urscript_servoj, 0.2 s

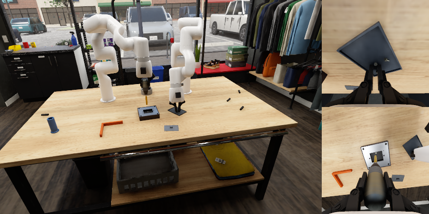R joints 13 -7 29 125 4 62 -130, 377 -34 224, 0 0 -100, 17 99 0, 36. L joints 0 6 17 154 -64 8 -100, 412 176 31, 31 1 -95, -1 100 0, 10. Camera 1522 -112 629, -88 14 -45, 17 98 -4
servoj([0.2212, -0.1291, 0.5094, 2.1757, 0.0755, 1.0826, -2.2765]) # right
rq_move(152) # right
servoj([0.0083, 0.0978, 0.2882, 2.6853, -1.1133, 0.1363, -1.7418]) # left
rq_move(227) # left

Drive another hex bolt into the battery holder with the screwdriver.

servoj([0.2213, -0.1302, 0.5092, 2.1738, 0.0758, 1.0853, -2.2767]) # right
rq_move(254) # right
servoj([0.0088, 0.0979, 0.2870, 2.6851, -1.1186, 0.1356, -1.7373]) # left
rq_move(226) # left
